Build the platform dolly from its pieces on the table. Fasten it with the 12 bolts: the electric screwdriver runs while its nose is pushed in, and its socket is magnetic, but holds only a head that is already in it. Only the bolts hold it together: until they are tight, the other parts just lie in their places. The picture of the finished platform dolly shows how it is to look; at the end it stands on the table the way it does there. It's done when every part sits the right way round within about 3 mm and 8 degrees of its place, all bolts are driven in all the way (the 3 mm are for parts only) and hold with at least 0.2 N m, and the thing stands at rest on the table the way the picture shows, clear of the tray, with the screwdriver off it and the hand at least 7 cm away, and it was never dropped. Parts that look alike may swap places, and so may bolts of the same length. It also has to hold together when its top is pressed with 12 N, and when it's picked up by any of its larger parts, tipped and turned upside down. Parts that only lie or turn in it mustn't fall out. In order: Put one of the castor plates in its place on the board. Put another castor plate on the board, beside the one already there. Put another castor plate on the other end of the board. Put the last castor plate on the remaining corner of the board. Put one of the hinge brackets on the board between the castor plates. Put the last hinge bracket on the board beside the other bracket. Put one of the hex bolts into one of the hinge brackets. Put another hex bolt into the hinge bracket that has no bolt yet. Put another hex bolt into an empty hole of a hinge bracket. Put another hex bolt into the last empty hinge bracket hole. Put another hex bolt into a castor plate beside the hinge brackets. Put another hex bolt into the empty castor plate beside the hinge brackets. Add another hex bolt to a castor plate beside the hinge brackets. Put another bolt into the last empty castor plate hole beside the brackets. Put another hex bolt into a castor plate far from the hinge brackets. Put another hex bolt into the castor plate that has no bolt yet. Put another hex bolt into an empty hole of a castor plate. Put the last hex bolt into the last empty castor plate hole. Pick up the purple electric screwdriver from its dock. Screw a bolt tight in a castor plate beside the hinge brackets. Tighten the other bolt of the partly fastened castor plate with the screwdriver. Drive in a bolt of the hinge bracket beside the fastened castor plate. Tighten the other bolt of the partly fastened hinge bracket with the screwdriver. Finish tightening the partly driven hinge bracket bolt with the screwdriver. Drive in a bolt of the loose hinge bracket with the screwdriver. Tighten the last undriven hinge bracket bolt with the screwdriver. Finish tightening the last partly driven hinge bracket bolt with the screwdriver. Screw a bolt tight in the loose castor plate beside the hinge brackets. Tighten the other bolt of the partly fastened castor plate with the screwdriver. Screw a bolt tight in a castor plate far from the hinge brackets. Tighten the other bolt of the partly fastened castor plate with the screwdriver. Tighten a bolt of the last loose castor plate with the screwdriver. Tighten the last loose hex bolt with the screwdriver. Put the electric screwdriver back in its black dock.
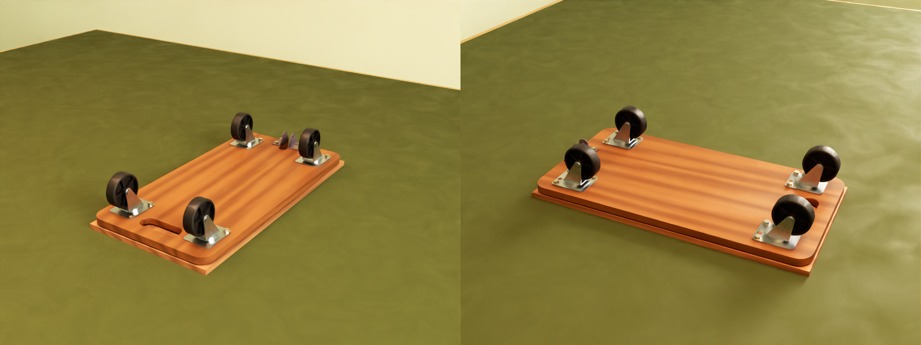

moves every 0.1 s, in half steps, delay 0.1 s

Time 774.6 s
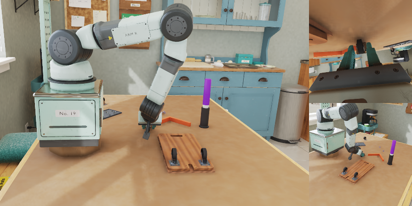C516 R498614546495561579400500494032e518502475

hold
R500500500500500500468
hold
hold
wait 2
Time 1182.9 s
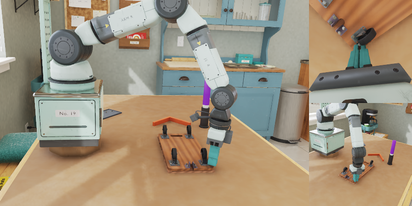C516 R554615462494600502538500593006e514489478

hold
R499500498
hold
hold
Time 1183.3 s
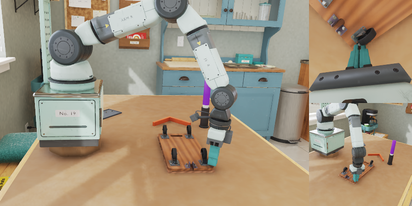C516 R553615462494600502538500593006e514489478

hold
hold
R500502500
R501502502
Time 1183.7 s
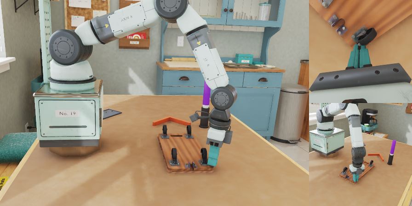C516 R553615462494600502538500593006e514489478

R501500502
hold
hold
R500502500
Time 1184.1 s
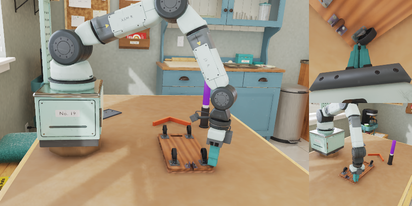C516 R554615462494600502538500593006e514489478

hold
R502504499
hold
R502504499
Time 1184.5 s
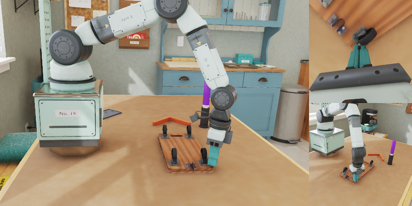C516 R554615462494600502538500593006e514490478

hold
hold
hold
hold
